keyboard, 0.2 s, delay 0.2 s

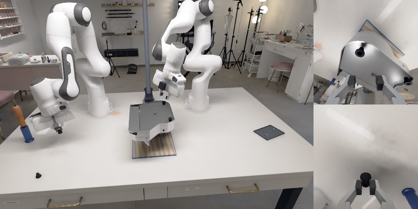R -547 602 863, 11 99 0, -84 9 -53, 13. L 36 456 965, -25 97 -2, 67 16 -72, 37. Camera 695, -1 47 88, 100 2 0

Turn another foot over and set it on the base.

R> d35 r25 s4 i1 e2 l6 x13 L> d4 r14 s23 i4 q7 j12
